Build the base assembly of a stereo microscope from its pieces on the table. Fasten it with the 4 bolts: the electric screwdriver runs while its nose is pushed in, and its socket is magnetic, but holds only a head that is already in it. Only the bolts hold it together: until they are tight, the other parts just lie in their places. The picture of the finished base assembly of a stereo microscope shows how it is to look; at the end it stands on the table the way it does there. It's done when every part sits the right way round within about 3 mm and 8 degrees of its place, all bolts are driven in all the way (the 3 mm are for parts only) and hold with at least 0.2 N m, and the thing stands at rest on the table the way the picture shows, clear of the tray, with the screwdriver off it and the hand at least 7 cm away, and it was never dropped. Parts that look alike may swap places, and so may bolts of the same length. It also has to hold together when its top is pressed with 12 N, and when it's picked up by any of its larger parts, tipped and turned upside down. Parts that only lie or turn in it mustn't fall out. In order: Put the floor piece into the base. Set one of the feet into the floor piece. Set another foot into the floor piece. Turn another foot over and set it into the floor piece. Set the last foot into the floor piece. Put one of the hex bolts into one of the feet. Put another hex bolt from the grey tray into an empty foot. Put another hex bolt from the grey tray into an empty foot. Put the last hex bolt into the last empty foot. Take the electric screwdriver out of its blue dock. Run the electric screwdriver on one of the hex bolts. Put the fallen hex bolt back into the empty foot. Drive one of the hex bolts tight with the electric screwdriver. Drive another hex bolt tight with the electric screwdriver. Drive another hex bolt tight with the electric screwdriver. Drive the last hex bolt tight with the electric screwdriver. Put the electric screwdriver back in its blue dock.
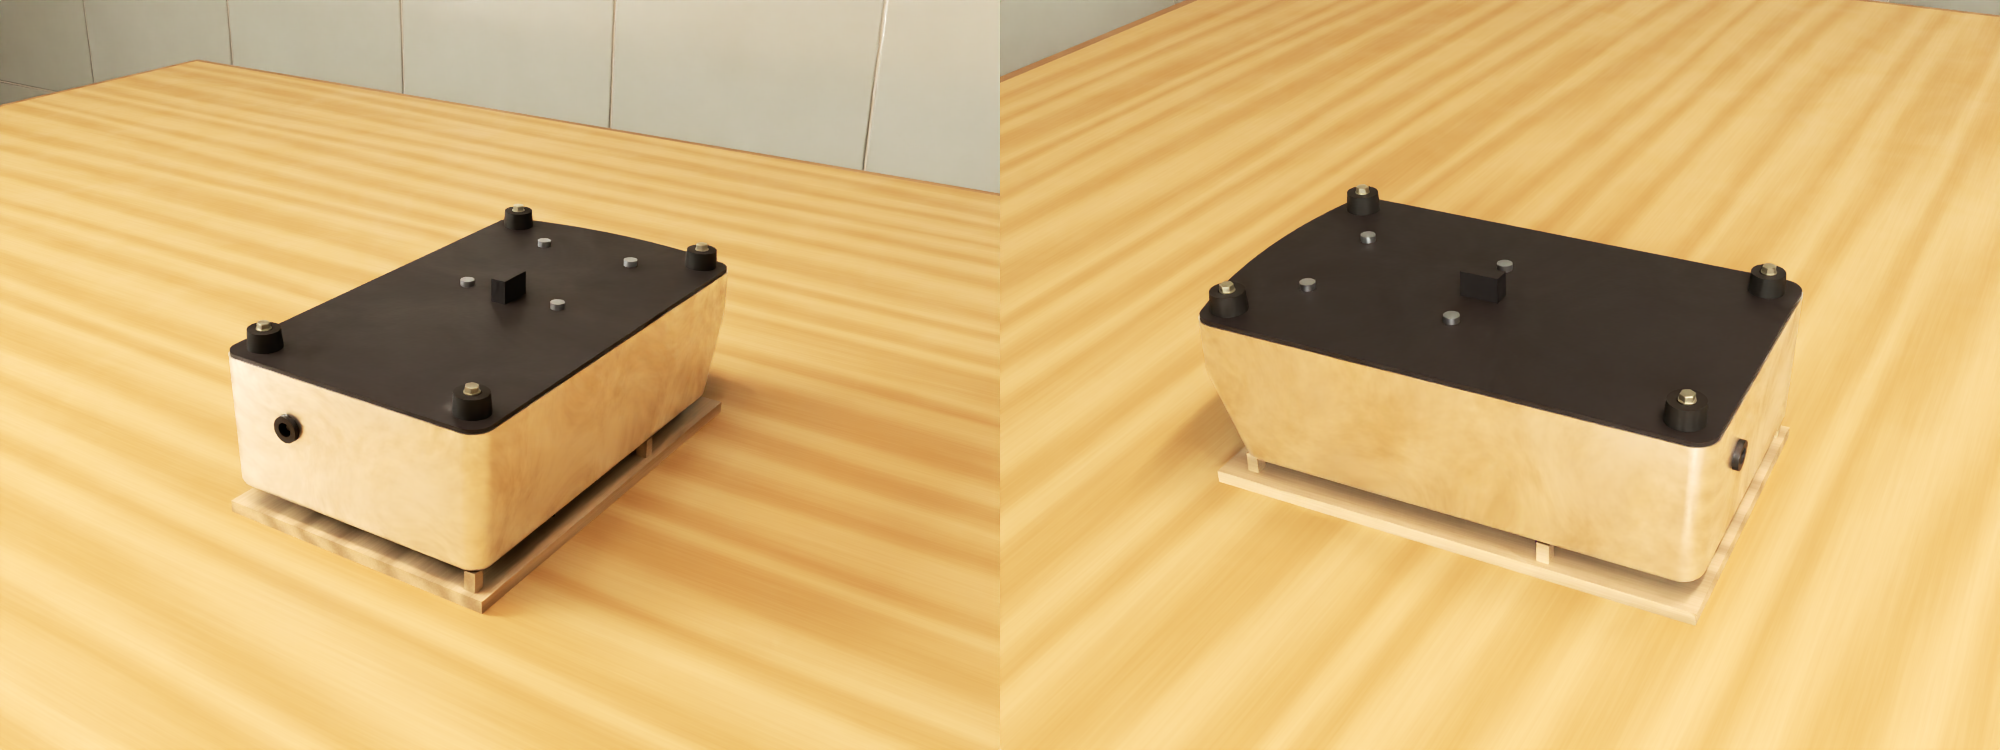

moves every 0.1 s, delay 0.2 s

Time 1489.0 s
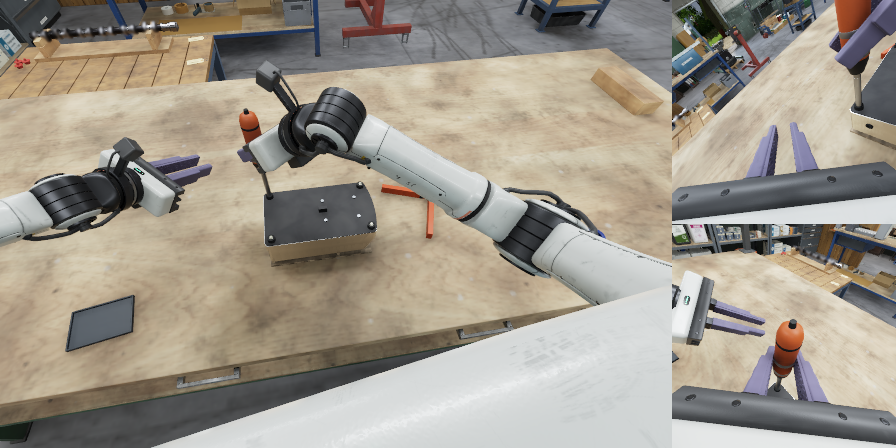C555 R458595363439561551565501576032e565581304 L428611370529551581581532451022e380546253 E484555

hold
hold
hold
hold
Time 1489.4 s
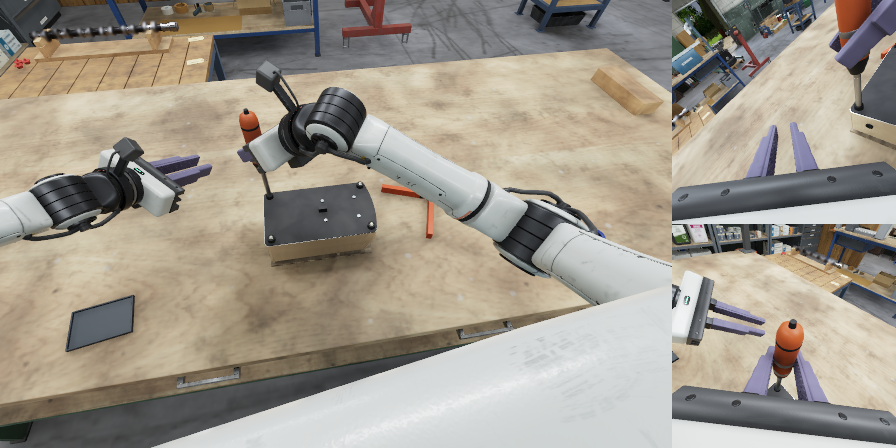C555 R458595363439561551565501576032e565581304 L428611370529551581581532451022e380546253 E484555

hold
hold
hold
hold
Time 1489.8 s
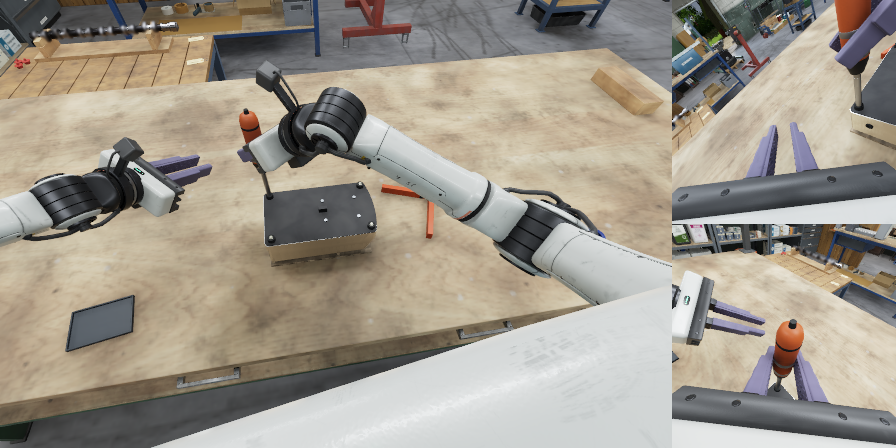C555 R458595363439561551565501576032e565581304 L428611370529551581581532451022e380546253 E484555

hold
hold
hold
hold
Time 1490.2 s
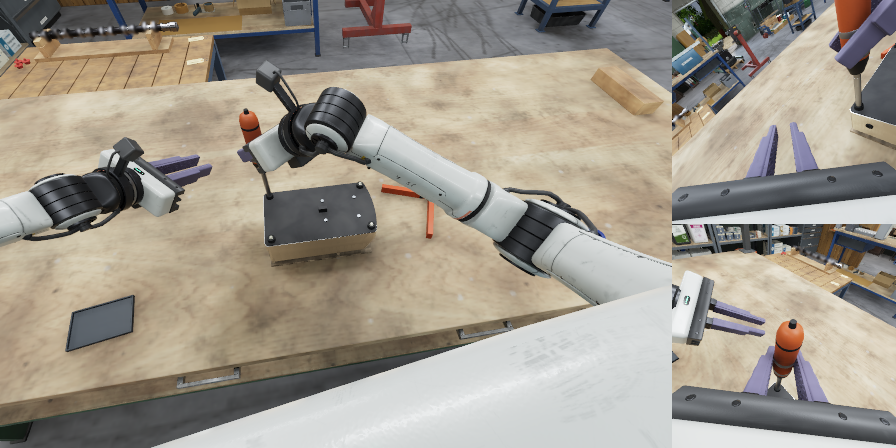C555 R458595363439561551565501576032e565581304 L428611370529551581581532451022e380546253 E484555

hold
hold
hold
hold
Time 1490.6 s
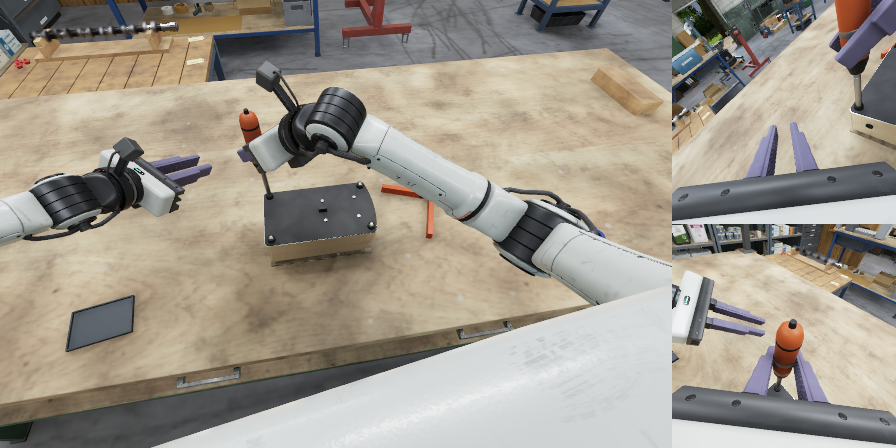C555 R458595363439561551565501576032e565581304 L428611370529551581581532451022e380546253 E484555

hold
hold
hold
hold
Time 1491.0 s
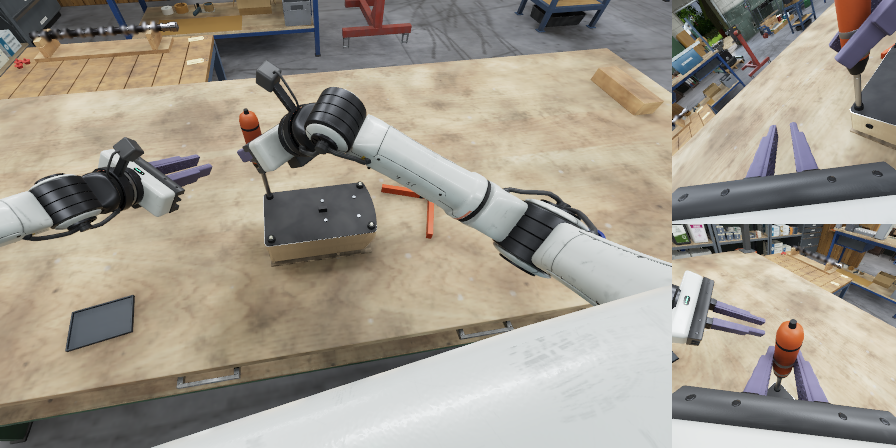C555 R458595363439561551565501576032e565581304 L428611370529551581581532451022e380546253 E484555

hold
hold
hold
hold
